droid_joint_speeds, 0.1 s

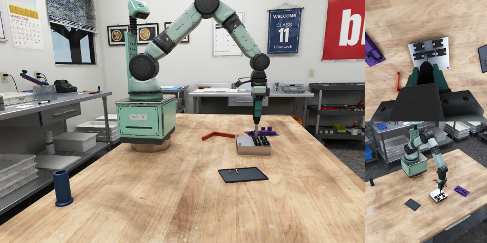R joints -8 42 0 101 1 37 4, 492 39 166, 0 1 -100, 5 -100 0, 33. Camera 391 -1065 372, -21 95 -22, 98 21 -2

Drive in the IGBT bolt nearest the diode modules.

[0.00, 0.00, 0.00, 0.00, 0.00, 0.00, 0.00, 1.00]
